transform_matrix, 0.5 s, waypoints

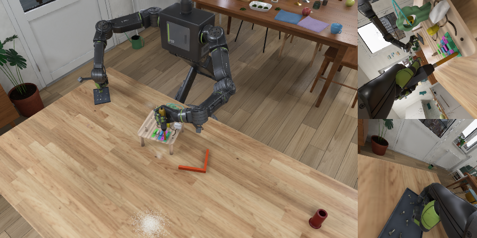R 480 -325 775, 0 0 -100, -61 -79 0, 1, tips 18 35 106, 18 59 108, 6 43 74, -10 40 66, -21 39 59. L 656 276 989, 83 -46 -30, 50 86 8, 0, tips 64 -97 78, 21 -35 79, 5 -29 62, -11 -29 58, -28 -37 68. Base. Camera 1253 895 1890, -55 -43 -71, -60 80 -2
right matrix: 0.789 -0.614 0.005 0.480 -0.614 -0.789 0.000 -0.325 0.004 -0.003 -1.000 0.775; gripper: 0.001; thumb: 0.018 0.035 0.106; index: 0.018 0.059 0.108; middle: 0.006 0.043 0.074; ring: -0.010 0.040 0.066; little: -0.021 0.039 0.059
left matrix: -0.220 0.505 0.835 0.656 0.218 0.860 -0.462 0.276 -0.951 0.080 -0.299 0.989; gripper: 0.000; thumb: 0.064 -0.097 0.078; index: 0.021 -0.035 0.079; middle: 0.005 -0.029 0.062; ring: -0.011 -0.029 0.058; little: -0.028 -0.037 0.068
base: 0.000 0.000 0.000

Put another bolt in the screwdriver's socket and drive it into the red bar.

right matrix: 0.800 -0.601 0.004 0.485 -0.601 -0.800 0.000 -0.331 0.003 -0.002 -1.000 0.772; index: 0.018 0.058 0.107; ring: -0.010 0.040 0.065; little: -0.021 0.040 0.059
left matrix: -0.212 0.510 0.834 0.657 0.216 0.857 -0.469 0.275 -0.953 0.081 -0.291 0.985; thumb: 0.064 -0.096 0.080; index: 0.021 -0.034 0.075; middle: 0.005 -0.030 0.060; ring: -0.011 -0.029 0.055; little: -0.028 -0.037 0.065
